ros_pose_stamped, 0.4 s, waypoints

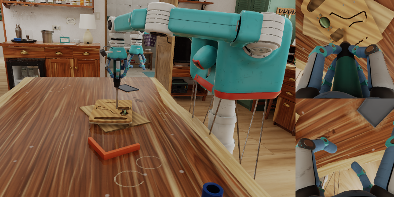R 380 -381 928, 0 0 -100, -90 -43 0, 40, tips 0 -27 111, 97 0 108, 0 27 111, -92 0 112. L 484 -75 943, 0 0 -100, 100 8 0, 24, tips 0 19 122, 17 0 122, 0 -19 123, -21 0 123. Base. Camera 477 953 1166, -12 -95 -30, -99 12 5
right_pose: {position: {x: 0.3801, y: -0.3807, z: 0.9279}, orientation: {x: 0.846, y: -0.534, z: 0.000, w: 0.001}}
right_gripper: {position: 0.0398}
right_thumb: {thumb_x: 0.0000, thumb_y: -0.0267, thumb_z: 0.1110}
right_index: {index_x: 0.0966, index_y: 0.0000, index_z: 0.1081}
right_middle: {middle_x: 0.0000, middle_y: 0.0265, middle_z: 0.1110}
right_ring: {ring_x: -0.0922, ring_y: 0.0000, ring_z: 0.1120}
left_pose: {position: {x: 0.4840, y: -0.0746, z: 0.9430}, orientation: {x: 0.679, y: 0.734, z: 0.002, w: 0.001}}
left_gripper: {position: 0.0243}
left_thumb: {thumb_x: 0.0000, thumb_y: 0.0187, thumb_z: 0.1224}
left_index: {index_x: 0.0169, index_y: 0.0000, index_z: 0.1223}
left_middle: {middle_x: 0.0000, middle_y: -0.0190, middle_z: 0.1230}
left_ring: {ring_x: -0.0213, ring_y: 0.0000, ring_z: 0.1228}
base: {forward: 0.0000, left: 0.0000, turn_left: 0.000}

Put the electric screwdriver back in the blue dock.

right_pose: {position: {x: 0.3800, y: -0.3807, z: 0.9283}, orientation: {x: 0.846, y: -0.534, z: 0.001, w: 0.001}}
right_gripper: {position: 0.0395}
right_thumb: {thumb_x: 0.0000, thumb_y: -0.0268, thumb_z: 0.1113}
right_index: {index_x: 0.0963, index_y: 0.0000, index_z: 0.1089}
right_middle: {middle_x: 0.0000, middle_y: 0.0261, middle_z: 0.1110}
right_ring: {ring_x: -0.0961, ring_y: 0.0000, ring_z: 0.1082}
left_pose: {position: {x: 0.4841, y: -0.0742, z: 0.9473}, orientation: {x: 0.676, y: 0.737, z: 0.001, w: 0.001}}
left_gripper: {position: 0.0092}
left_thumb: {thumb_x: -0.0010, thumb_y: -0.0084, thumb_z: 0.1044}
left_index: {index_x: -0.0181, index_y: 0.0020, index_z: 0.0943}
left_middle: {middle_x: -0.0050, middle_y: 0.0190, middle_z: 0.0930}
left_ring: {ring_x: 0.0187, ring_y: 0.0010, ring_z: 0.0918}
base: {forward: 0.0002, left: 0.0000, turn_left: 0.000}
